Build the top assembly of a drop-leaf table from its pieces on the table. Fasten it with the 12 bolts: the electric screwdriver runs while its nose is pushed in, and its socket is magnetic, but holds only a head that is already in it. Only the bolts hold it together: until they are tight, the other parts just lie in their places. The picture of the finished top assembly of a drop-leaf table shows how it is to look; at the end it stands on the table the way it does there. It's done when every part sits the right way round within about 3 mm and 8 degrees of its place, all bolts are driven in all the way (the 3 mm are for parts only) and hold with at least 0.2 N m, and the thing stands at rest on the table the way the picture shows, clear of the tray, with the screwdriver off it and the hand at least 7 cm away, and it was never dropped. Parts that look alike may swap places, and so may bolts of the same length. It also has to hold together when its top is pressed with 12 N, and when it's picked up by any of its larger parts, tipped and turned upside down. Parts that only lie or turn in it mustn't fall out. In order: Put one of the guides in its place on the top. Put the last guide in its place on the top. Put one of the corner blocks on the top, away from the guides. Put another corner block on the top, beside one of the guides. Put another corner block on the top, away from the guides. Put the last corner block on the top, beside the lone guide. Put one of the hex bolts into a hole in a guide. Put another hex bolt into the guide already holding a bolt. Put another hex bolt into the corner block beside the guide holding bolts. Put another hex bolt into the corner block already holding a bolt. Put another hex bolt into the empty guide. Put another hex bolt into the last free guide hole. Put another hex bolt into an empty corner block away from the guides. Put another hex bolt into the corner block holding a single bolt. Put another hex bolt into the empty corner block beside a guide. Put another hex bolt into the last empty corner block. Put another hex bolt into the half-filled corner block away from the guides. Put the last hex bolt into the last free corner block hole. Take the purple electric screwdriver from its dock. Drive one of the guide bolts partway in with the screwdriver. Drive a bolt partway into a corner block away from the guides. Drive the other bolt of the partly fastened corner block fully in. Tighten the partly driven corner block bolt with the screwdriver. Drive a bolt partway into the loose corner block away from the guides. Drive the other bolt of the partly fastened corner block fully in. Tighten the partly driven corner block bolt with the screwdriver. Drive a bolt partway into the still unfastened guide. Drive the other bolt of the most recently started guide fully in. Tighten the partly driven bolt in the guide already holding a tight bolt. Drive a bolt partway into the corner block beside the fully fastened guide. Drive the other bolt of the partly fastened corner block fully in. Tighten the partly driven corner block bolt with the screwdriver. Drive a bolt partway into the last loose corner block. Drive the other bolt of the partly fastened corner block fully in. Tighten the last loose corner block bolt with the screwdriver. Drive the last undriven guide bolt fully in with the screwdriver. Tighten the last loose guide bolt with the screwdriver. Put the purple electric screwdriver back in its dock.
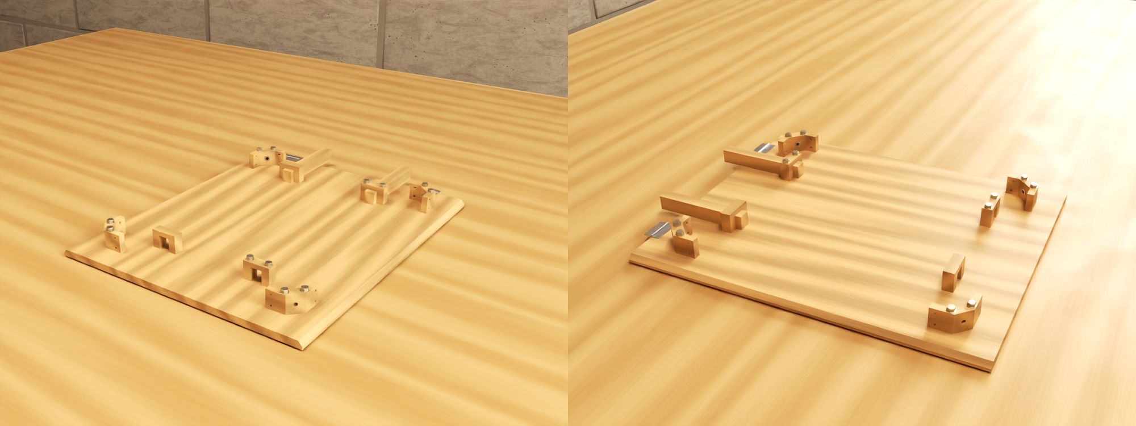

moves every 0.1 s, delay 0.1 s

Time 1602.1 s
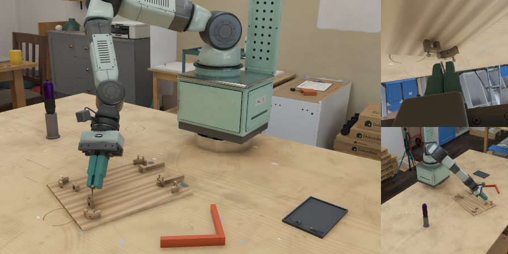C519 R447607449493573432598491480006e440503542

R498501478
R498504477
R498507483
R499508491
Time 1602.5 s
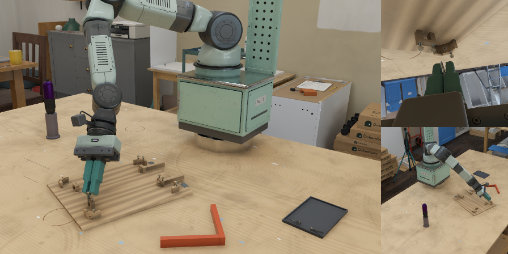C519 R446608441494573432598490480006e442504535

R499506496
R500505499
hold
R500501500
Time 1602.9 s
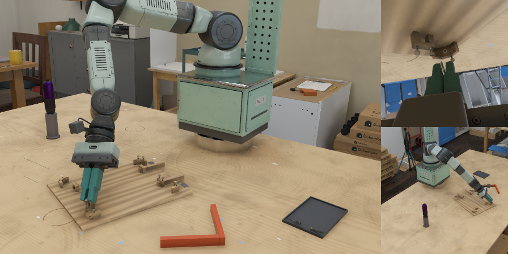C519 R446611439493573432598491480006e442507533

hold
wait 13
R500501500
R500502500
R500502500
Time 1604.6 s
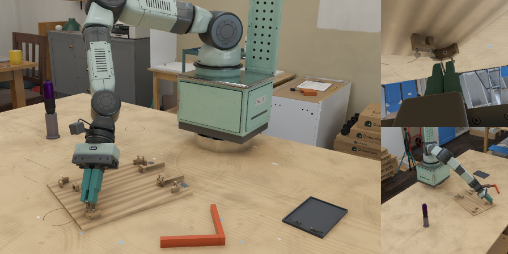C519 R446611439493573432598491480006e442507533

R500502500
R500502500
R500502501
R500503501
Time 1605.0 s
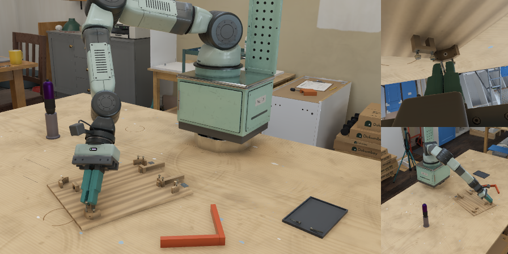C519 R446611439493573432598491480006e442508533

hold
hold
R500502501
hold
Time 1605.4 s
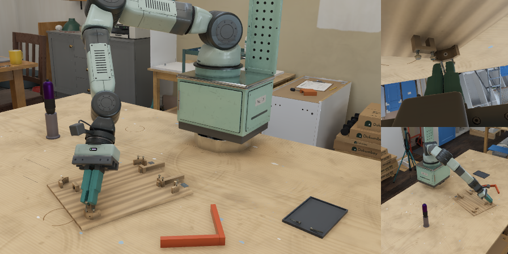C519 R446611439493573432598491481006e441509533

hold
hold
hold
hold
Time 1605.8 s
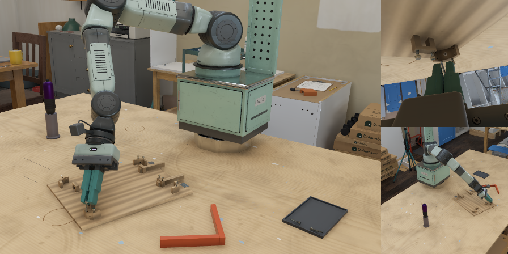C519 R446611439493573432598491481006e442509533

hold
hold
Re496508506
hold
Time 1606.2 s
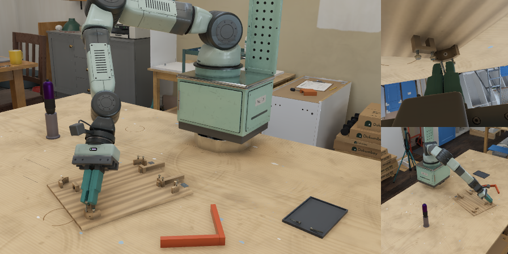C519 R446611439493573432598491481006e442509533

hold
hold
hold
hold
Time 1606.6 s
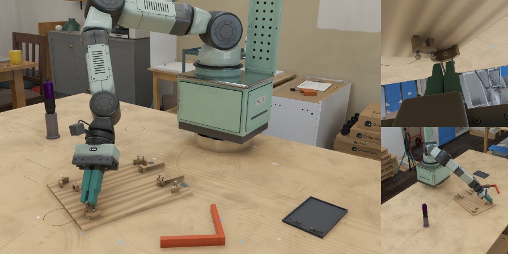C519 R446611439493573432598491480006e440511535

hold
R500501500
R500500500
R500498500
hold
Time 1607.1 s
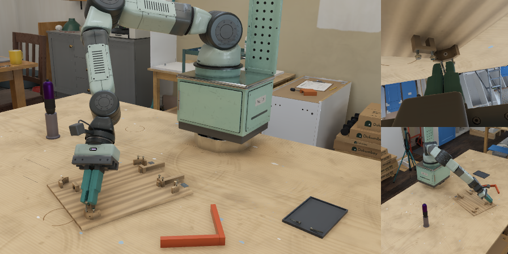C519 R446611439493573432598491480006e441510535

hold
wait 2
R500499500
Re499502503
hold
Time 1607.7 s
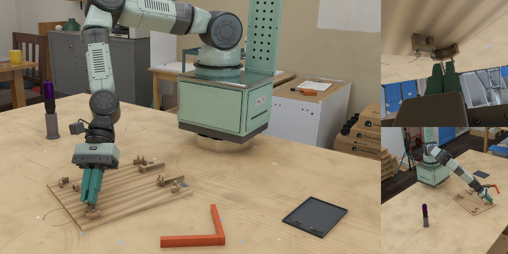C519 R446611439493573432598491480006e441509535

hold
hold
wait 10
R500500501500499500500
R500500501499498499500
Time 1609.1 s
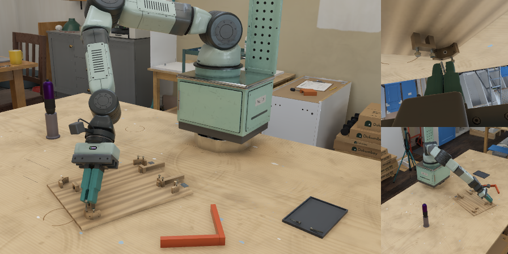C519 R446611439493573432598491480006e440510536

R500500501
hold
hold
hold
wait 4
